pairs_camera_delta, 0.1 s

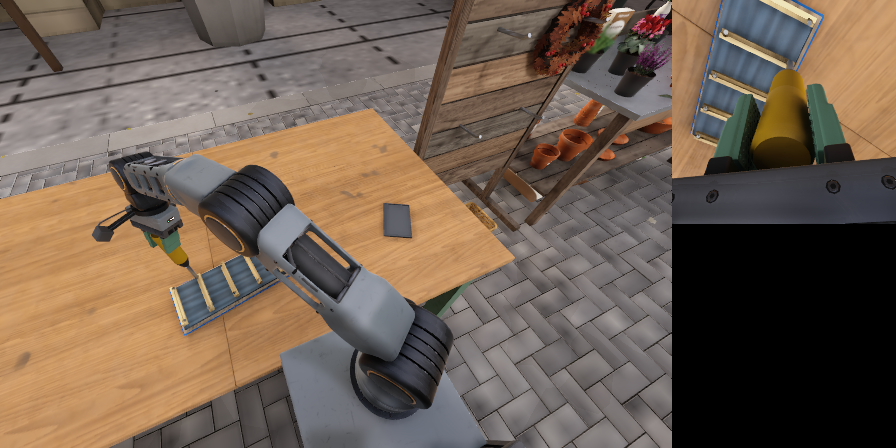R -414 44 667, -10 78 62, -93 -29 22, 36. Base. Camera 774, 0 -61 -79

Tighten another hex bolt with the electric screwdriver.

position x=+0 y=+2 z=+2 grip=-10
